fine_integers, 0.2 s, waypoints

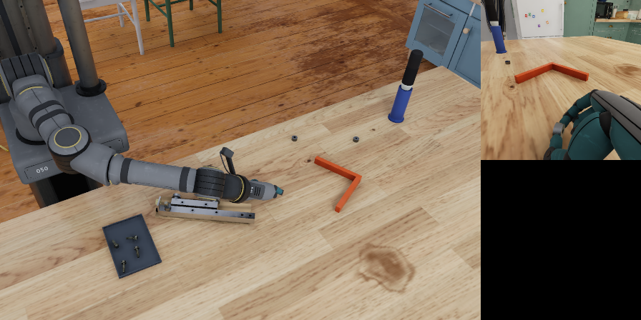R 497 436 15, -50 46 -73, 70 71 -4, 5, tips 14 27 90, 15 52 91, 5 37 54. Base. Camera 1115 5 846, -62 36 -70, 49 87 1
49733,43600,1539,-9338,-22302,-3164,514,1440,2688,8962,1494,5211,9068,546,3714,5444,0,0,0

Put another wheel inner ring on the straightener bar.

49097,40907,3114,-10433,-22939,-666,191,1455,2882,8871,1493,4934,8961,548,3721,5443,0,-2,0
